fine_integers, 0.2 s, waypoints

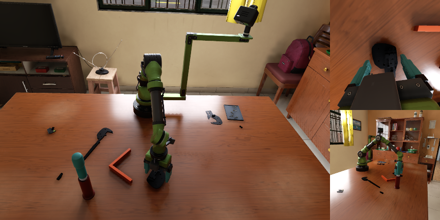R 492 55 33, 0 -1 -100, -46 -89 1, 86. Camera 1037 26 797, -79 7 -61, 4 100 5
49220,5541,3255,30467,-7376,30,8600

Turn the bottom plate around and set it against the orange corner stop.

49139,5481,1855,30472,-7390,38,8600
